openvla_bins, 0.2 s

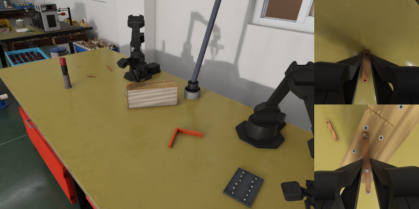R -107 -133 1238, 0 87 49, 70 35 -63, 12. L 468 361 683, 0 87 50, -23 48 -85, 12. Camera 664, 1 -86 -50

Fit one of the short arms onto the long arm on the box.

128 130 130 128 128 128 31 128 128 128 128 128 128 33
